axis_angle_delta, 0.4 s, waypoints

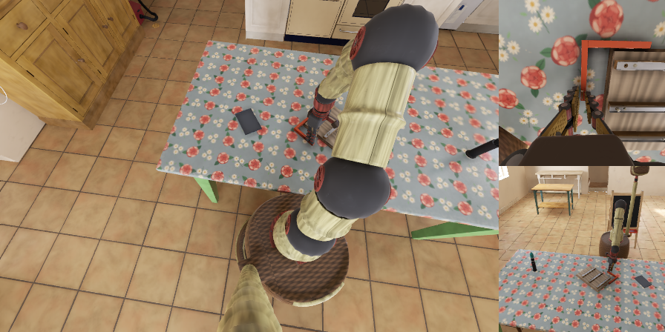R 421 -283 808, -10 -5 -99, 45 -89 0, 12. Base. Camera 31 169 1623, 38 -13 -91, -31 -95 0

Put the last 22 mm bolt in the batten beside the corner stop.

position: 0.9 0.5 0.3; rotation: -0.43 0.90 -0.09 24.9
base: 0.0 0.0 0.0
